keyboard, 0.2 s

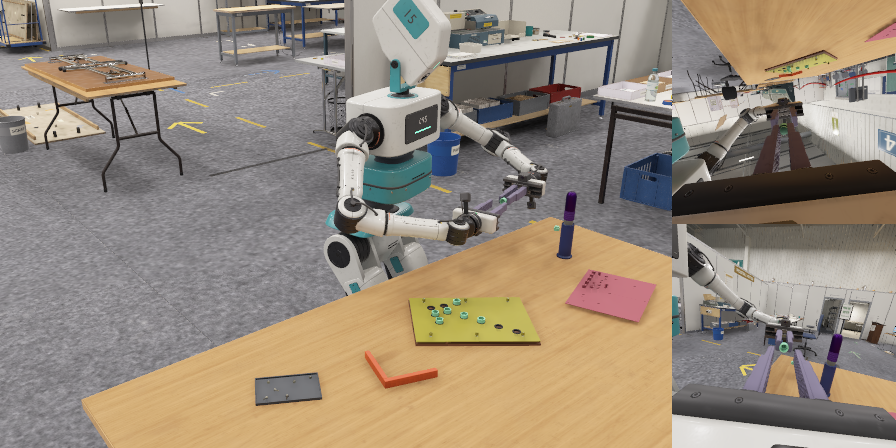R 479 736 1903, 61 1 79, 79 0 -61, 36. L 520 736 1956, -61 2 -79, 79 0 -61, 14. Base. Camera 925, -1 38 92, 100 2 0

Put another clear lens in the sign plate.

R> d11 w14 x2 L> a6 r1 s6 j1 x14
